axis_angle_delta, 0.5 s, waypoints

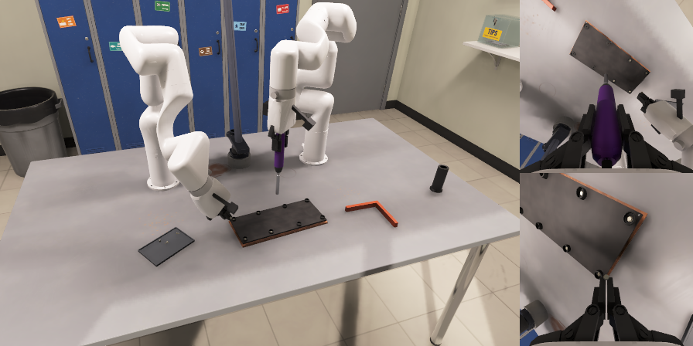R 408 -164 71, -11 47 -88, 50 -74 -46, 2. L 395 22 300, 1 0 -100, 64 -77 0, 30. Camera 1318 -363 816, -80 28 -54, 32 95 2

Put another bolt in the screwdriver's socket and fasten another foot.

right position: 0.1 8.0 1.0; rotation: 0.30 -0.76 0.58 34.1; gripper: 0.0
left position: 0.0 0.0 0.1; gripper: 0.0
